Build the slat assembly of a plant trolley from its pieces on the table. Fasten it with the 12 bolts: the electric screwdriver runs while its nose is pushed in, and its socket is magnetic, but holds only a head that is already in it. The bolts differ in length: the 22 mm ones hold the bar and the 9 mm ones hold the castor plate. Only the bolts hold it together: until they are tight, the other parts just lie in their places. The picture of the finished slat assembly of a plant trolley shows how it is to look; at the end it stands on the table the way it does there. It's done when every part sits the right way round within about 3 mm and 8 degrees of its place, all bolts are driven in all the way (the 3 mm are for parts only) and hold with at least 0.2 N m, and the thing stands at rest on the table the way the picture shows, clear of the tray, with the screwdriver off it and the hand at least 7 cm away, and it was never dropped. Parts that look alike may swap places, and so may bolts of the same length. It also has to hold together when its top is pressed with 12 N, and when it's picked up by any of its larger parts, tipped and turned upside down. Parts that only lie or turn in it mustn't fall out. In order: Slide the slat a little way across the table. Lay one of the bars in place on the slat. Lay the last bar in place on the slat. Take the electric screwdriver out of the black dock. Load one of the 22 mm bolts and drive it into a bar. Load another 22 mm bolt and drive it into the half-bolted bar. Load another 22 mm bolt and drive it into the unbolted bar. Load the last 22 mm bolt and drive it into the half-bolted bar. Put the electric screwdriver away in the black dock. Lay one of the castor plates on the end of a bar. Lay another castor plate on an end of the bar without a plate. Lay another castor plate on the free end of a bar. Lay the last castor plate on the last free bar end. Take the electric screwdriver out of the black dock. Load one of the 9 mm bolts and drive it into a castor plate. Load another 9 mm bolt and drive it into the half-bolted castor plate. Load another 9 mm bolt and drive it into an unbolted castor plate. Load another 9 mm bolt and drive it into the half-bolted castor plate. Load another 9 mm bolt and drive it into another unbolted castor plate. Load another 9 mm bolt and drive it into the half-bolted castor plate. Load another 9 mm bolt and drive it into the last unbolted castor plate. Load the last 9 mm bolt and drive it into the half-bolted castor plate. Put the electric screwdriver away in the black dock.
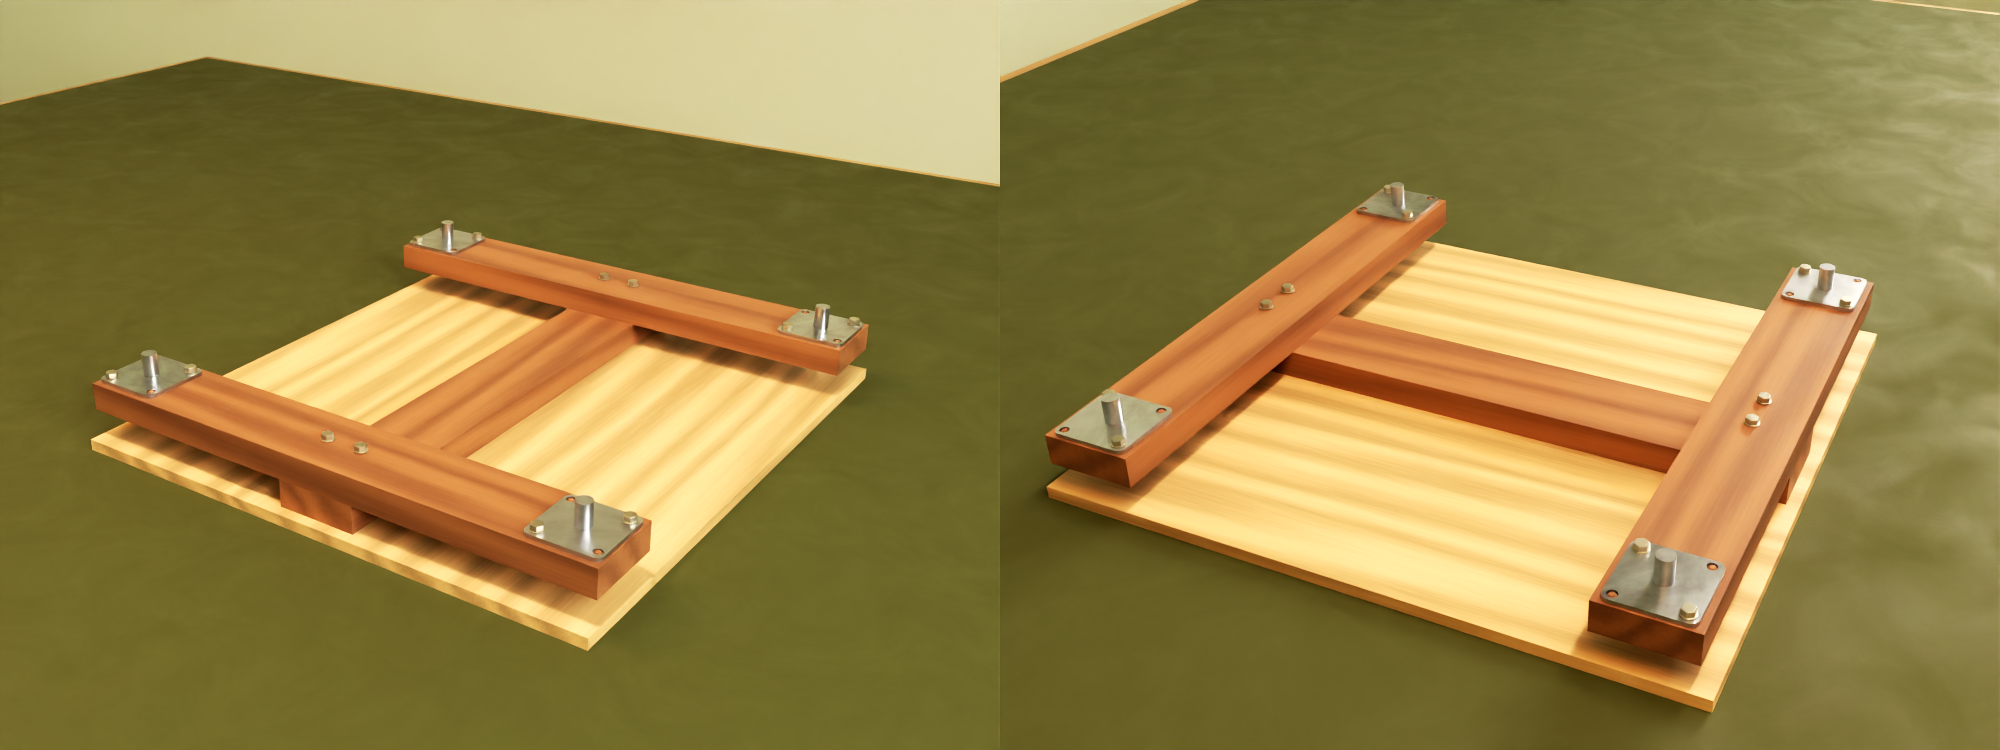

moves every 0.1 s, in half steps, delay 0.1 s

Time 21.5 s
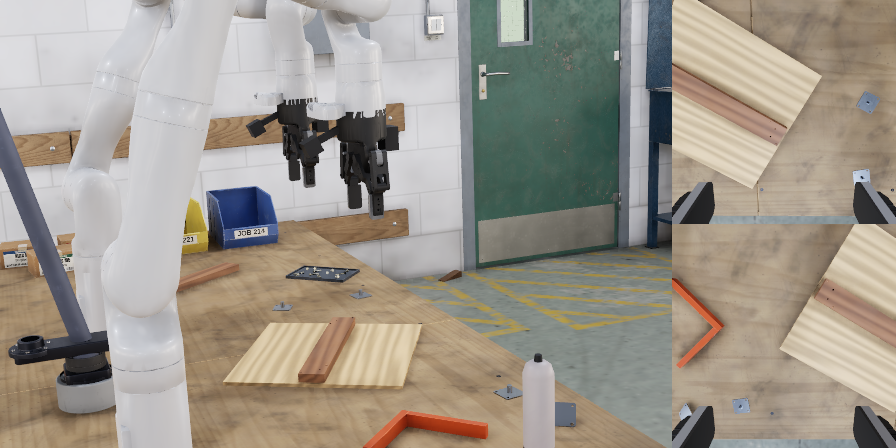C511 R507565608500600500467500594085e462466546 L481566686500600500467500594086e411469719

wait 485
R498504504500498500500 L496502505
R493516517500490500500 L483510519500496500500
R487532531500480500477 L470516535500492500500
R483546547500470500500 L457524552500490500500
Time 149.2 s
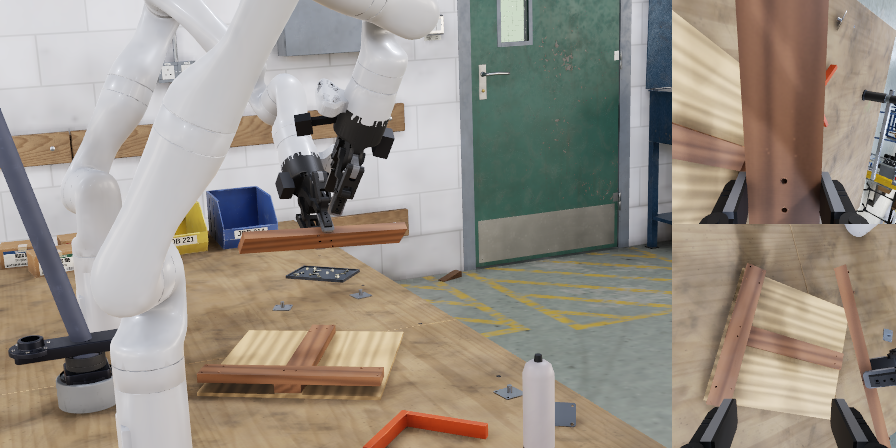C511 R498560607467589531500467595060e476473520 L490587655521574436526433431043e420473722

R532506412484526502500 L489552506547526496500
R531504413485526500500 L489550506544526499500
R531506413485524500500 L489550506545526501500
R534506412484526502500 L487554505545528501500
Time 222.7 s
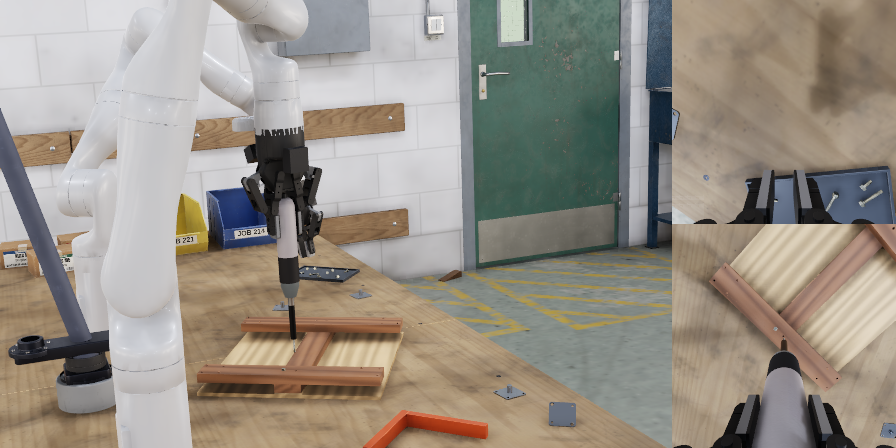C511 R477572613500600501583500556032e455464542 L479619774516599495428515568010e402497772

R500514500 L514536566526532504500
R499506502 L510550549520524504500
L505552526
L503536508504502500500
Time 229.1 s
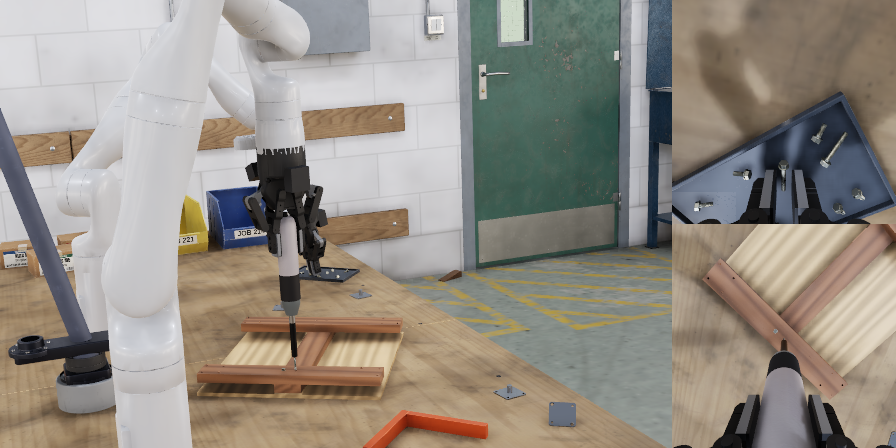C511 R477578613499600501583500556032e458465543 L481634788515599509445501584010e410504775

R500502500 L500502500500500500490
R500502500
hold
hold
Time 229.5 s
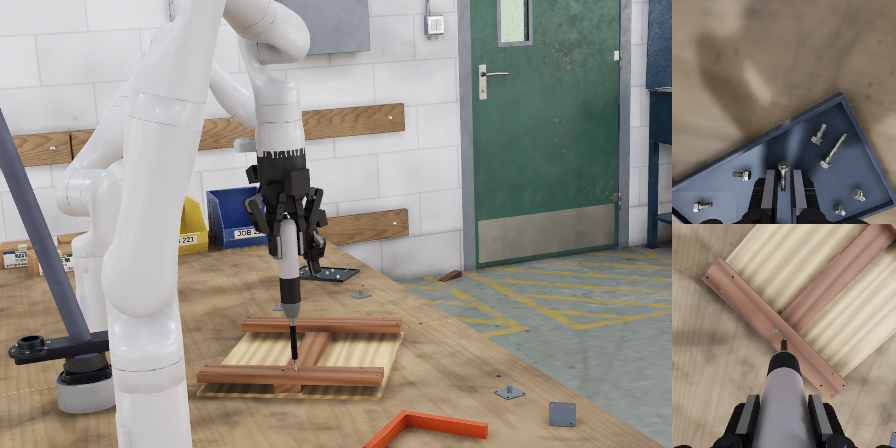C511 R477579612499600501583500556032e458465543 L481634788515599509445500584002e410504775

hold
hold
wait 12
L500500500
R500502500 L499482497
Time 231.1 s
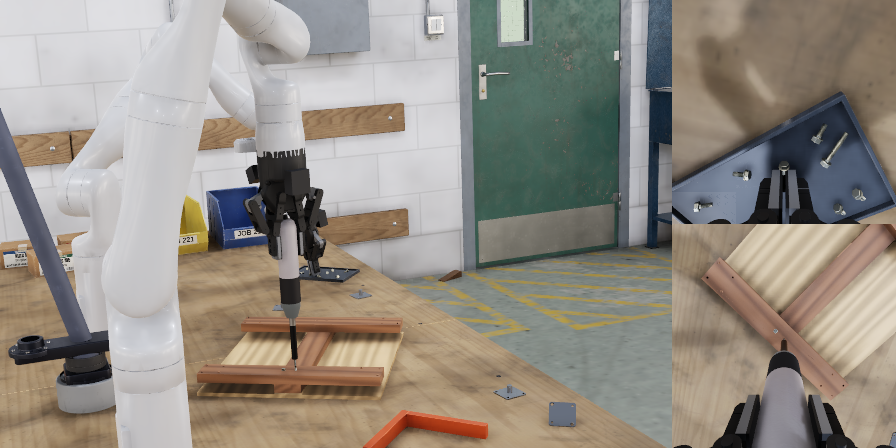C511 R477578613499600501583500556032e458465543 L481634788515599509445501584002e410504775

R500506500 L498460495498498499500
R500510500 L497442477490486498500
R499508502 L489444452481472499500
R499508502 L488456435475464498500
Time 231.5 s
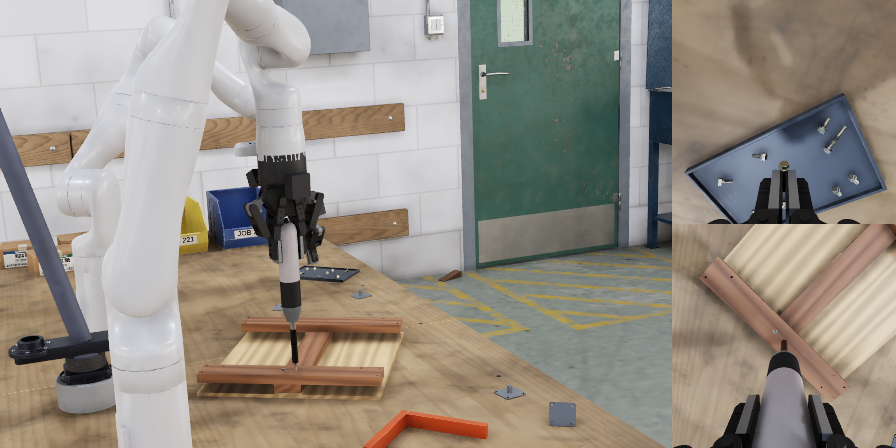C511 R477581613499600501583500556032e460465544 L480624782515599504437507577002e405498772

R500508500 L486474425470458500500
R500506500 L483488421467456502500
R500506500 L485486420468456504500
R499508497 L483488420467456506500
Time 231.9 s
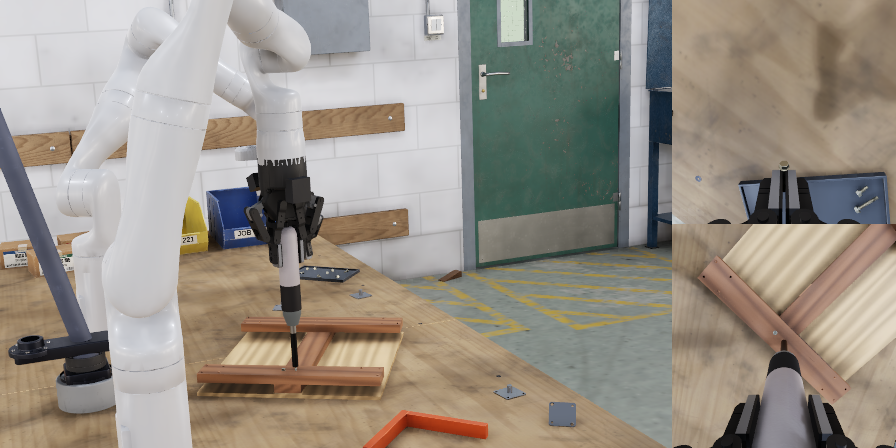C511 R477582613499600500583500556032e461466545 L477619766515598487416520550002e401495770

R499510497 L483488420466458508500
R499508497 L483486420468458509500
L484486422468458510500
L484486422469458513500
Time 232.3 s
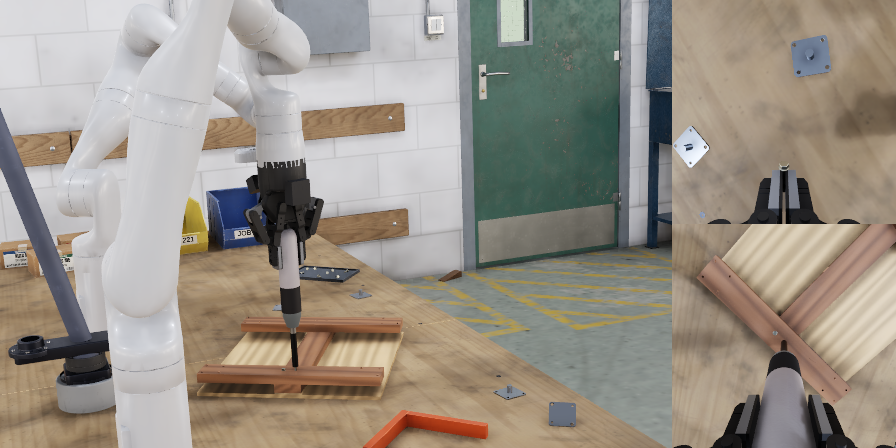C511 R477582613500600501583500556032e461466545 L474616748516594470404521516002e398493769

R499508497 L484486424467460517500
L484486422467460517500
L483488421466460519500
R501506498 L483488421468462519500
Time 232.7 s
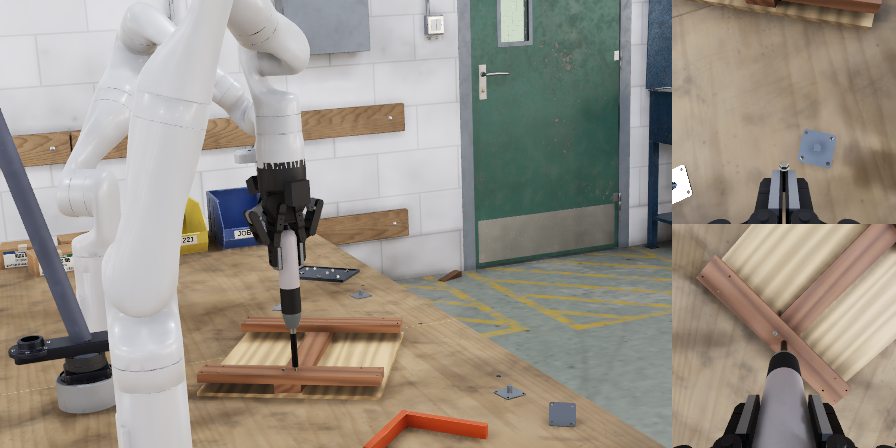C511 R477583613500600501583500556032e460465544 L470612732516587453402508482002e397493769

L484488422469464522500
L488494419469468522500
L492502421475472520500
L501512435484482513500
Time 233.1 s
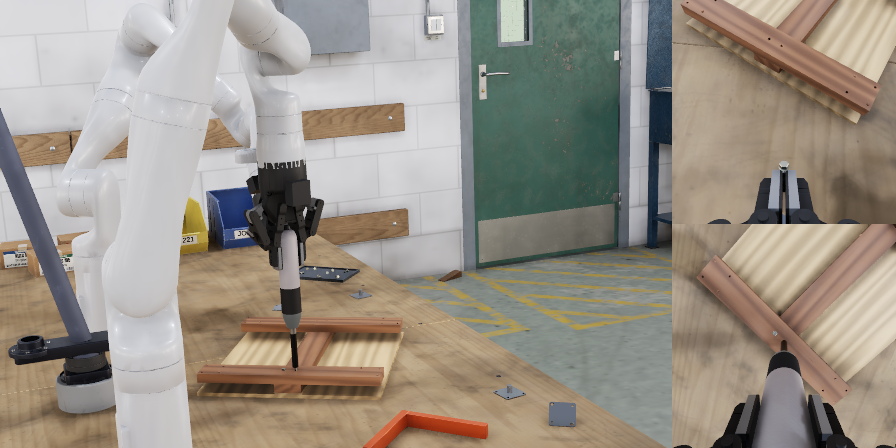C511 R477583613499600501583500556032e461466544 L468611717515579440408489461002e398494770

R499508497 L508518456493492506500
L507514477497498501500
hold
hold
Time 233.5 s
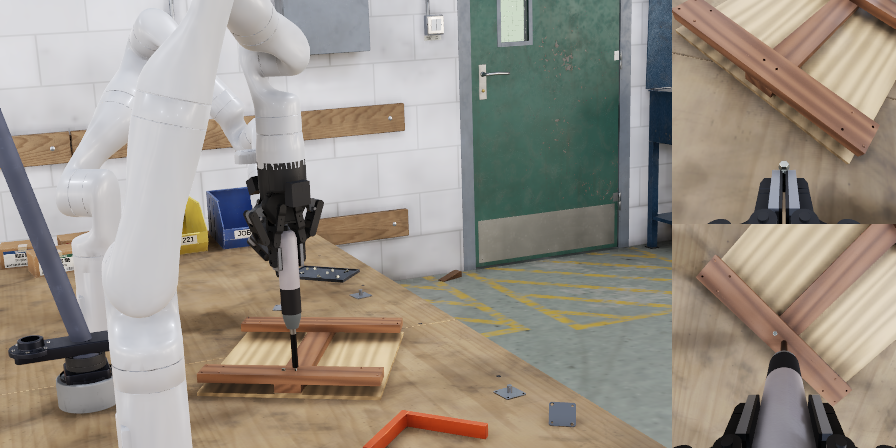C511 R477583613500600501583500556032e461465544 L469614709516576437412483457002e403497771

hold
hold
R501508498
hold
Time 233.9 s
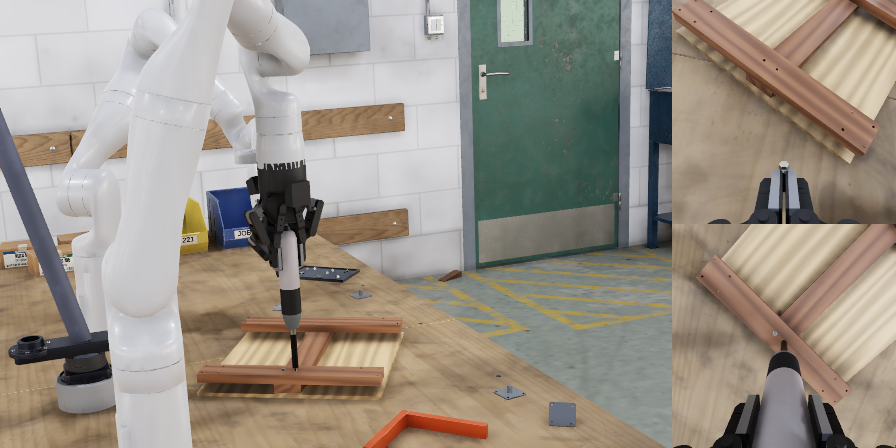C511 R477583613500600501583500556032e461466544 L469614709516576437411483457002e403497771

hold
hold
hold
R499506497
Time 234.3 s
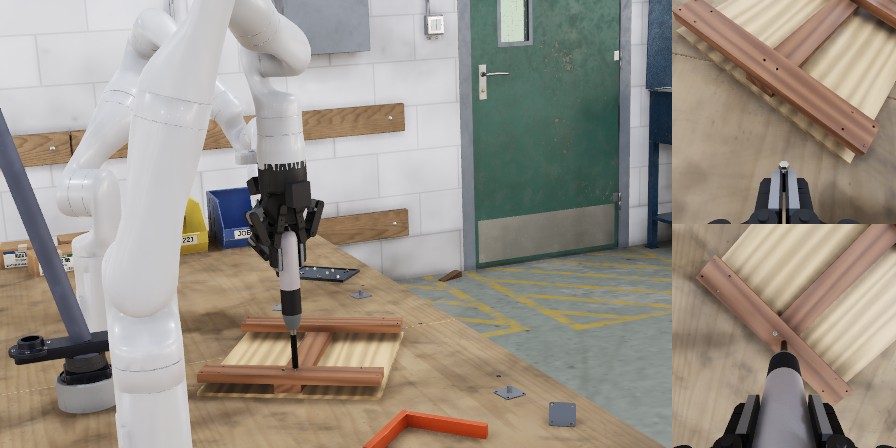C511 R477583613499600501583500556032e461466545 L469614709516576438411483457002e403496771

hold
R499508497
hold
hold
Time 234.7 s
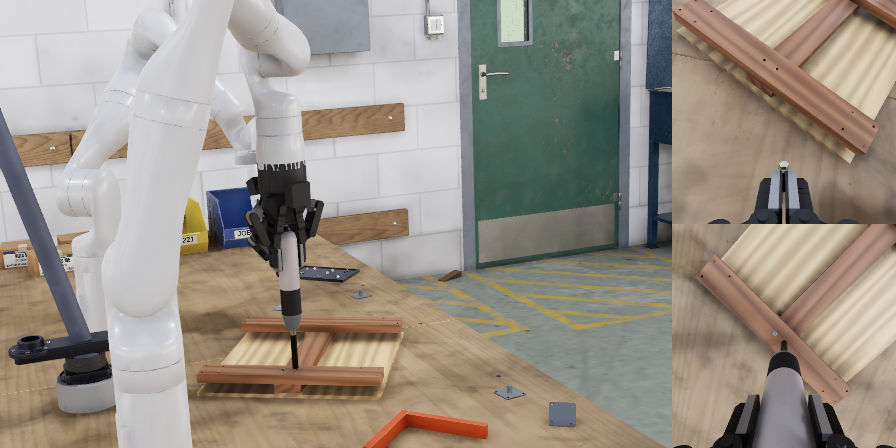C511 R477583613500600501583500556032e461466545 L469614709516576438411483457002e403496771

hold
hold
hold
hold
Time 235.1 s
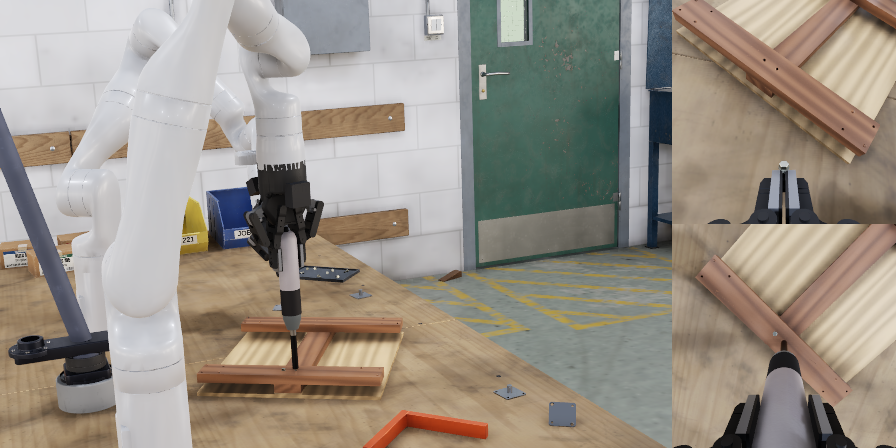C511 R477583613500600501583500556032e461466545 L469614709516576438411483457002e403496771

hold
R499508497
hold
hold
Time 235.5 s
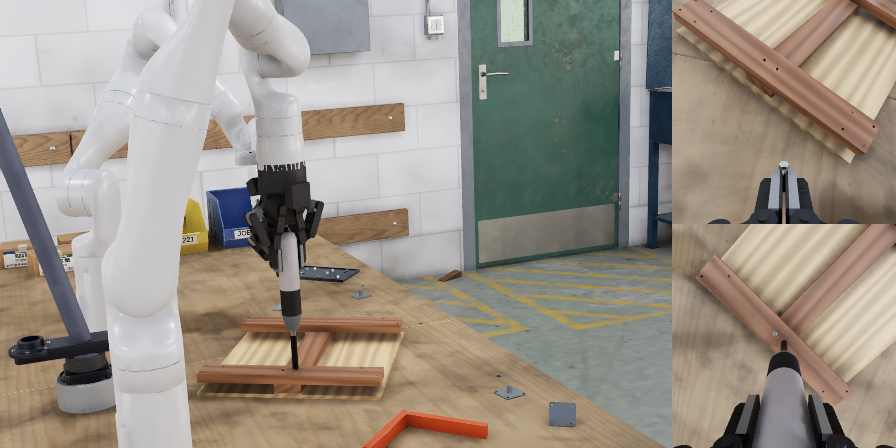C511 R477584613500600501583500556032e461466545 L469614709516576438411483457002e403496771

hold
hold
R501508498
hold
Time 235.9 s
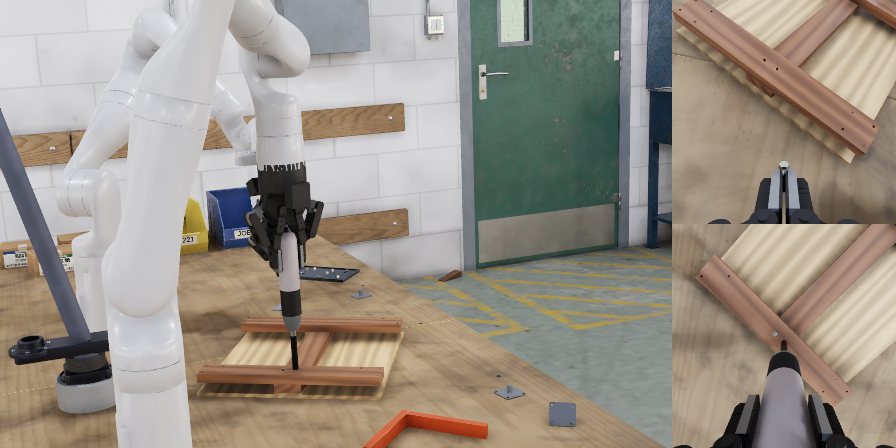C511 R477584613500600501583500556032e461466545 L469614709516576438411483457002e403496771

hold
hold
hold
R499508497
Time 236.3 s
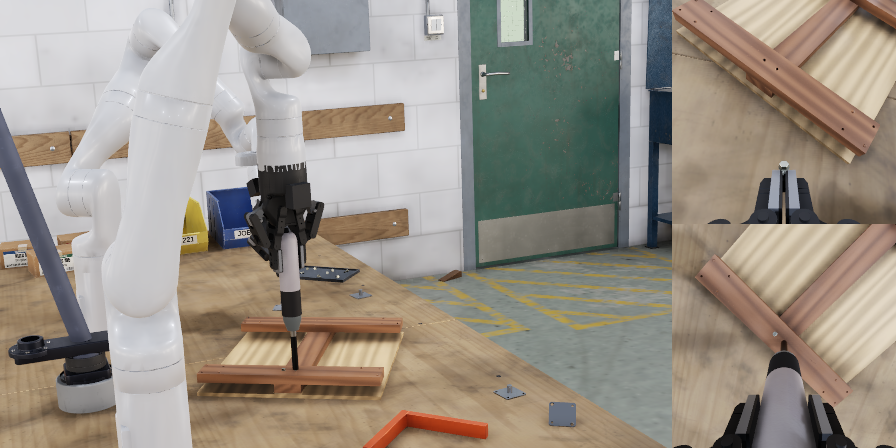C511 R477584613499600501583500556032e461466545 L469614709516576438411483457002e403496771

hold
hold
hold
hold
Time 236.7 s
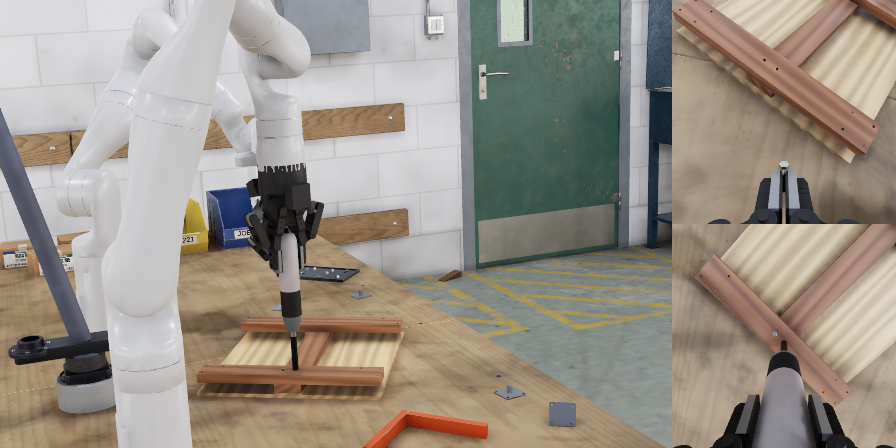C511 R477584613500600501583500556032e461466545 L469614709516576438411483457002e403496771

hold
hold
hold
hold
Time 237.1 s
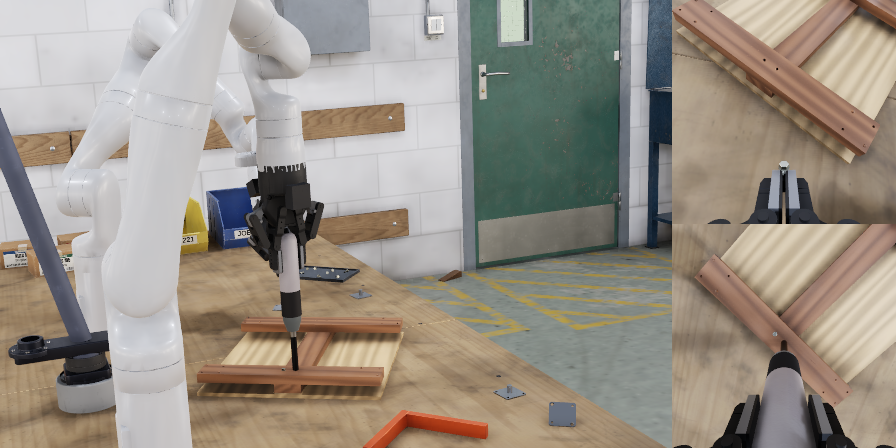C511 R477584613500600501583500556032e461466545 L469614709516576438411483457002e403496771

hold
hold
hold
hold
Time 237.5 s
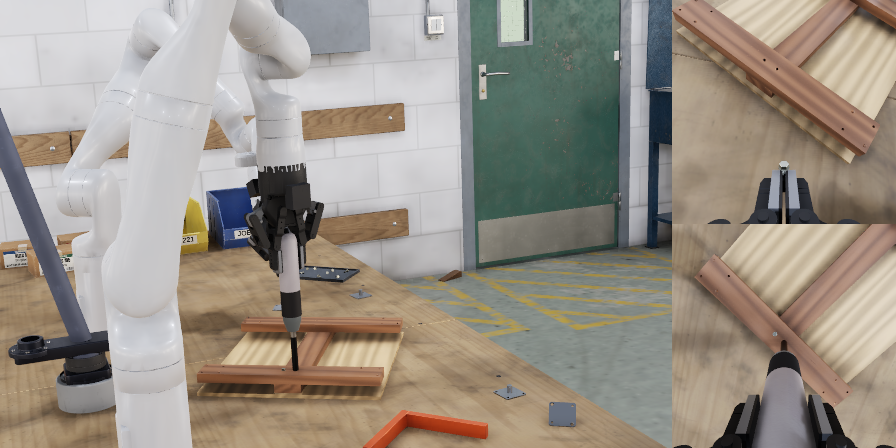C511 R477584613500600501583500556032e461466545 L469614709516576438411483457002e403496771

hold
hold
hold
hold
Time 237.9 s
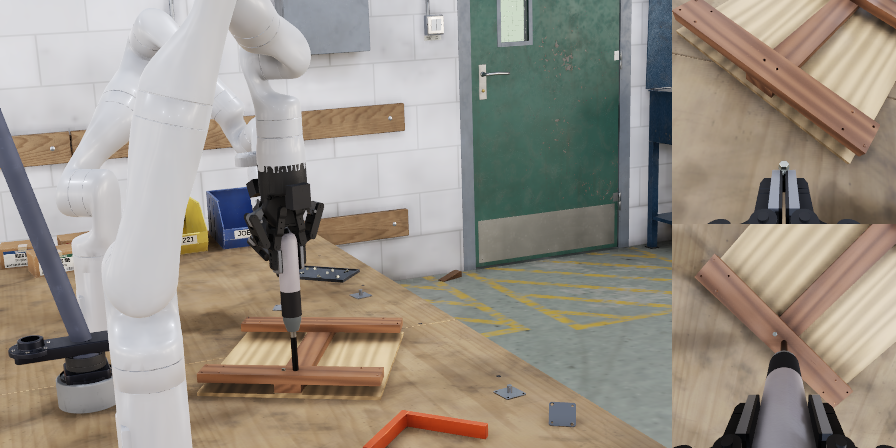C511 R477584613500600501583500556032e461466545 L469614709516576438411483457002e403496771

hold
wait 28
R500500500
R502496501500498500500
R500496500500494500500
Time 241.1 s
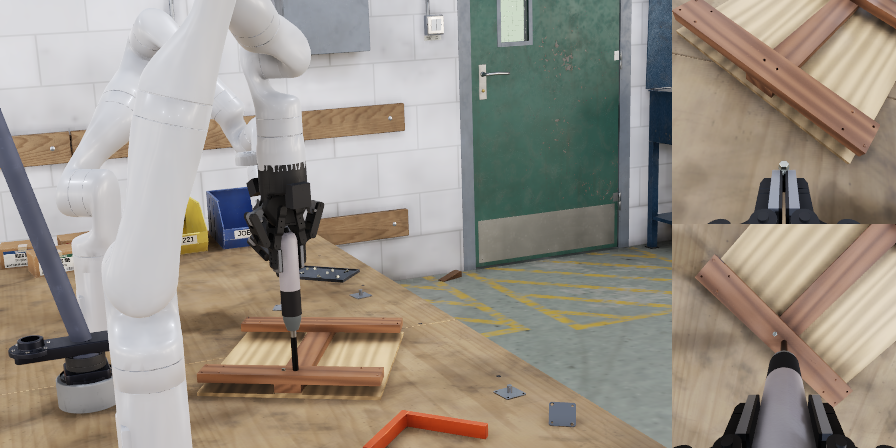C511 R477583613499600501583500556032e461466545 L469614709516576438411483457002e403496771

R501498498500490500500
R500496500500492500500
R500494500500496500500
R500492500
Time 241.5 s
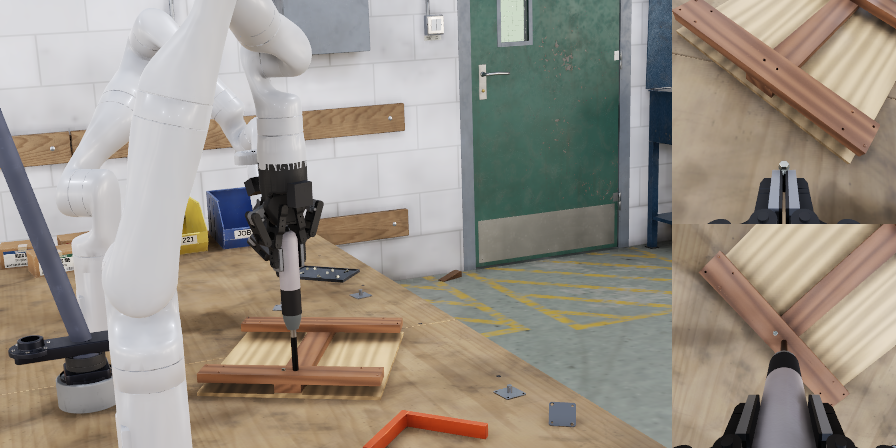C511 R477583613499600501579500561032e461466544 L469614709516576438411483457002e403496771

R500488500
R502486501
R501482503
R500468506502502501500
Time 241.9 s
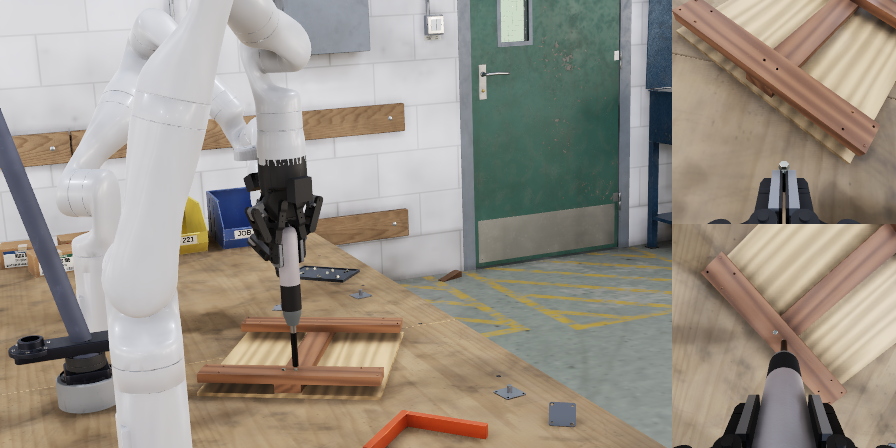C511 R477581613499600501579500561032e460465544 L469614709516576438411483457002e403496771

R501458520506506502500
R505462550513516505500
R507474578518524508500
R505482593523526512500
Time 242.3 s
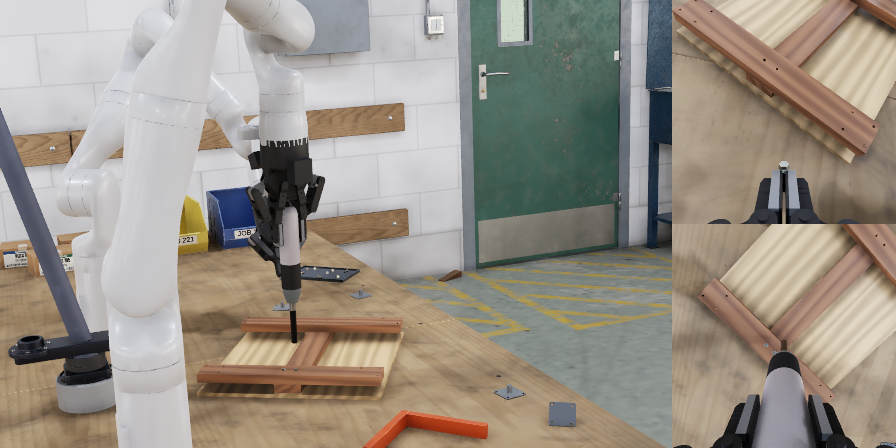C511 R478574620497600508584498554032e458465543 L469614709516576438411483457002e403497771

R505486597524526514500
R507486598524528514500
R507486598524528514500
R505484599525528517500
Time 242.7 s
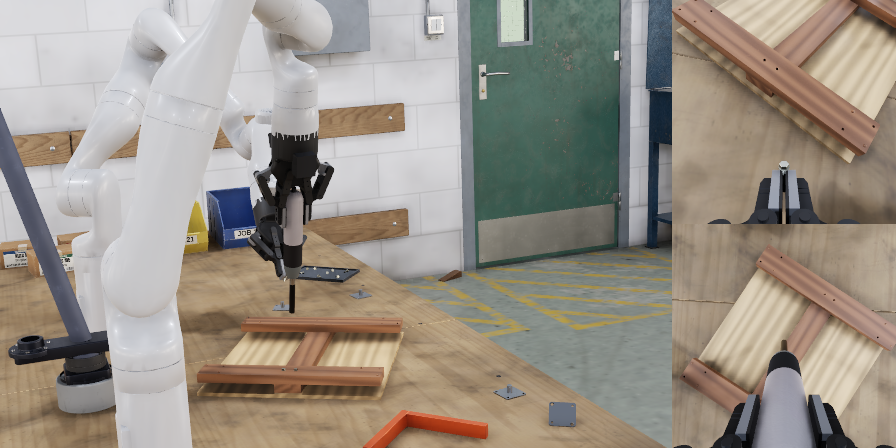C511 R479571641490596526594500535032e467468548 L469614709516577438411483457002e403496771

R506484600525526519500
R510484597525526519500
R506486596524526521500
R503492592520522519500
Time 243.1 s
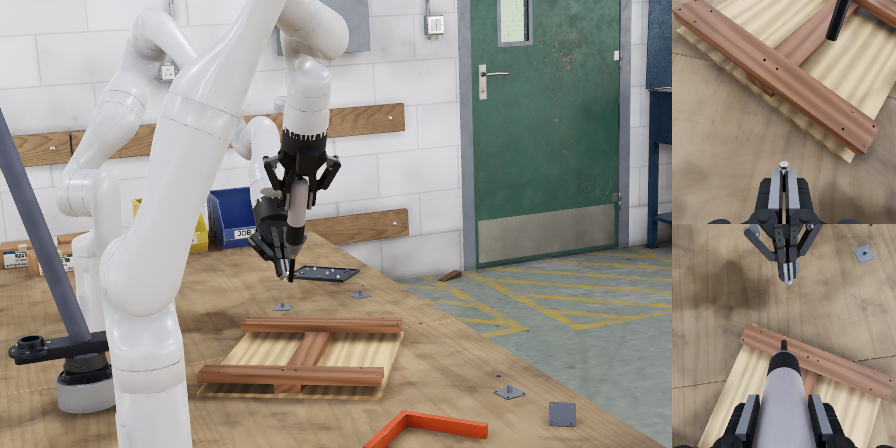C511 R481568664483587546598511515032e478473555 L469614709516577438411483457002e403496771

R501502581517518518500
R496514557511510511500
R492524536506504502500
R491522522
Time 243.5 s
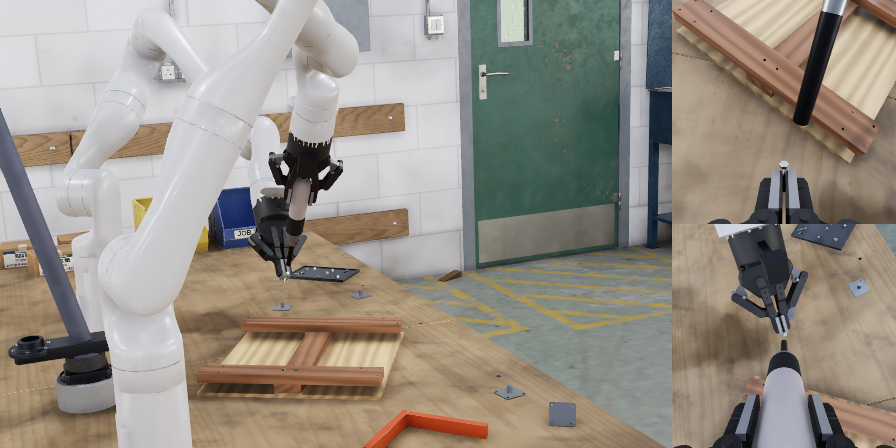C511 R480571677481582554598518508032e484477562 L469614709516577438411483457002e403496771

R495516513
R497510507502500501500
R498506506
L500498500
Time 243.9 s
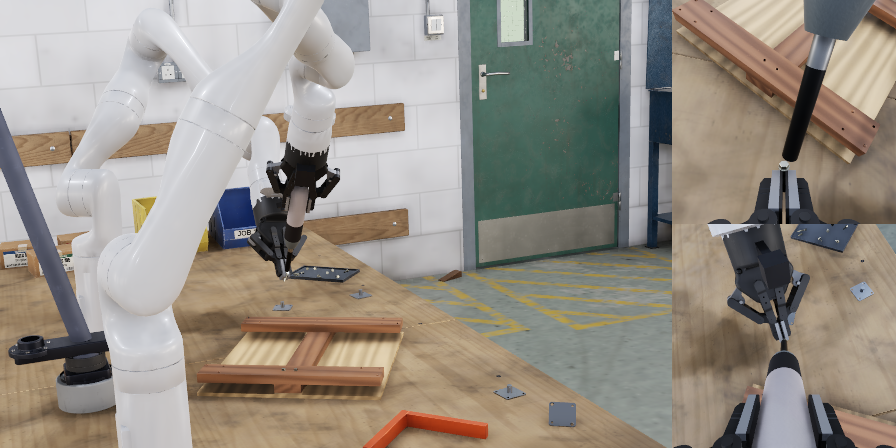C511 R480574679481582554598518507032e485478564 L469614709516576438411483457002e403496771

hold
hold
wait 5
R500498500502500501500
hold
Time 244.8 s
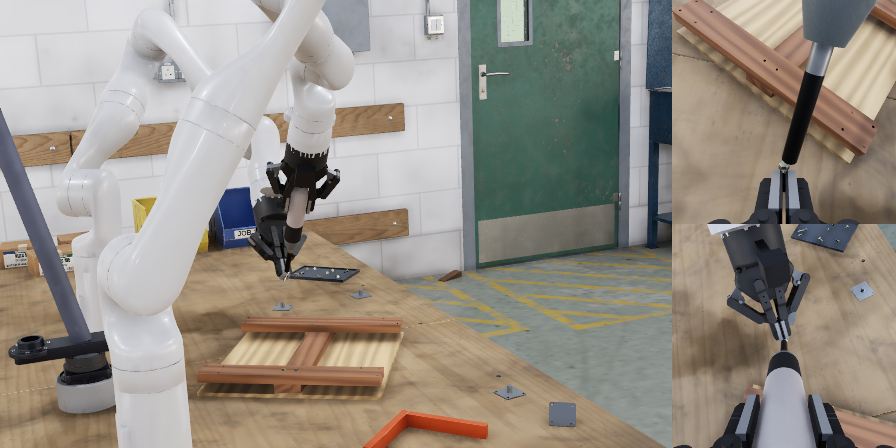C511 R480574679481582555598518508032e485478564 L469613709516576438411483457002e402496771

hold
hold
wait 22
L498496499
hold
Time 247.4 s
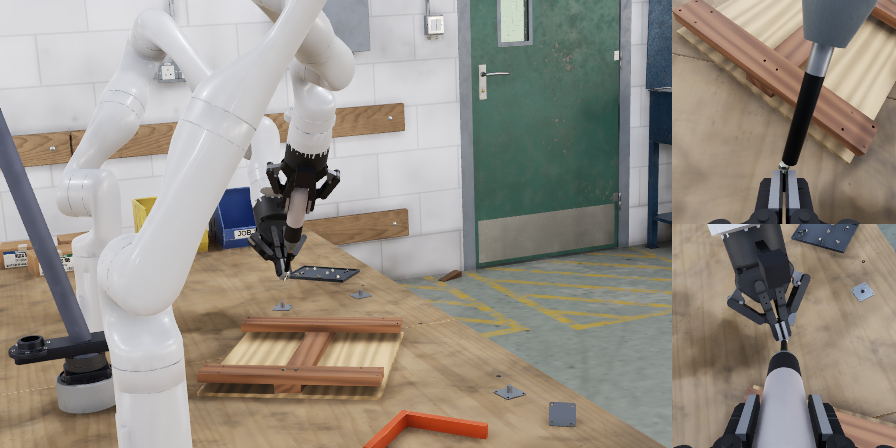C511 R480574679481581555598518508032e485479564 L469613709516576437411483457002e402496771

L501494498
hold
L501496498
L497498497
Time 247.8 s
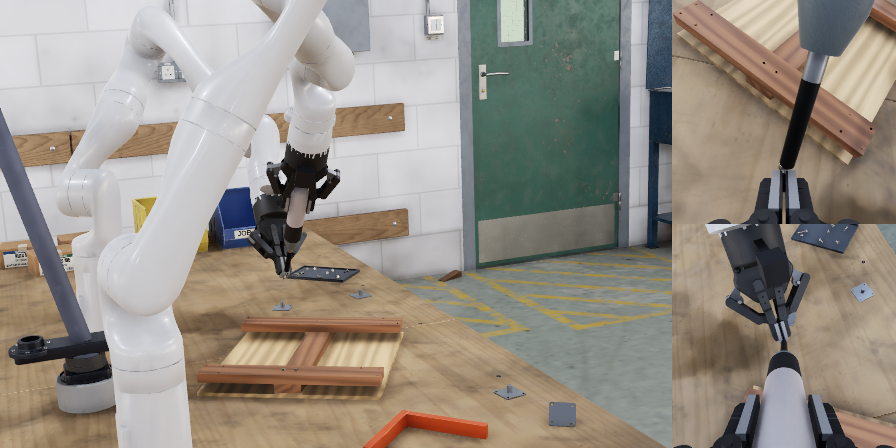C511 R480574680481581555598518508032e485479564 L469612708516577438411483457002e402495770

L497498497499502497500
R500500500 L496498498500504494500
L498500499502508490500
L501500498505510487500
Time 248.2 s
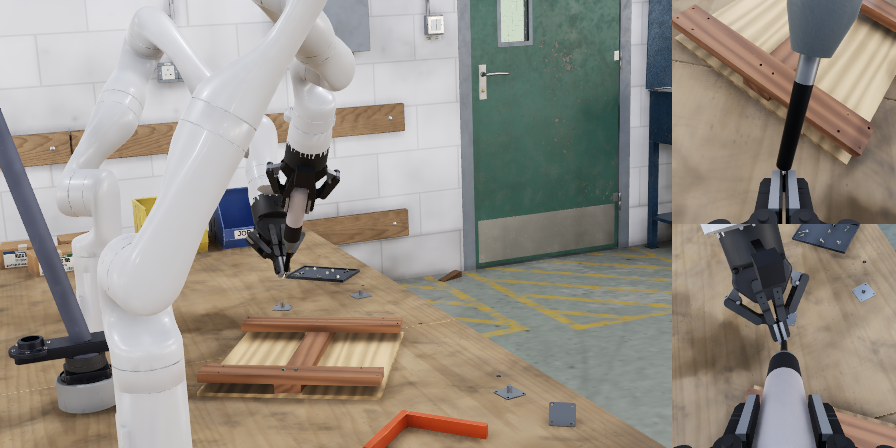C511 R479574679480581555598519508032e486479564 L468612708517576438409487459002e400496771

L502500501505510487500
L502498501503510486500
L504498502503510486500
R501498498500504500500
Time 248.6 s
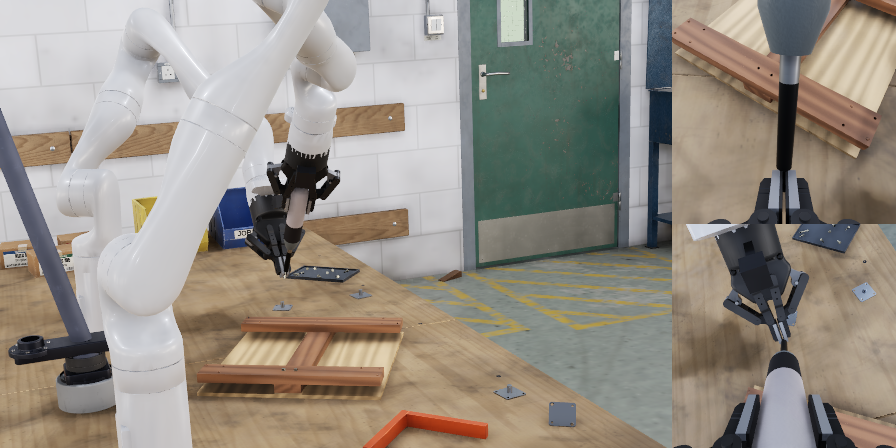C511 R480574679480581555598519508032e485479564 L469612708520577439406498466002e398497772

R500498500498508504500 L502498501502502496500
R500498500497514507500
R500500500495520511500
R500500500497512507500
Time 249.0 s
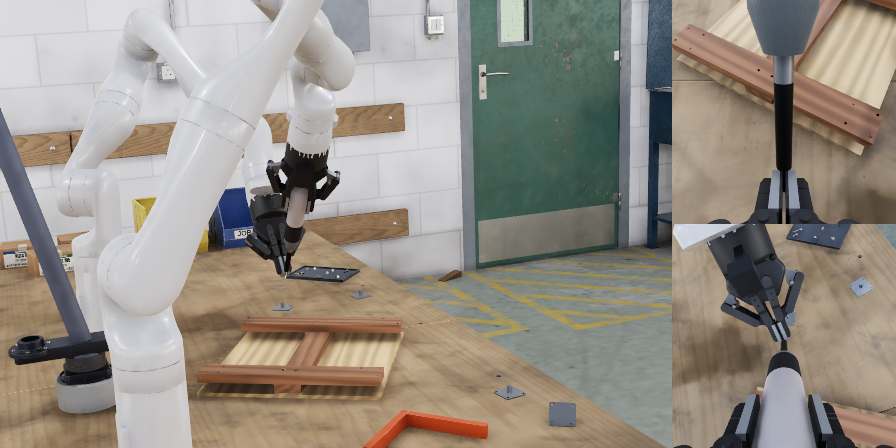C511 R480574679481581555597523500032e484478564 L469612708521577440406500467002e398496772

R500500500500494496500
R500500500502486490500
hold
hold
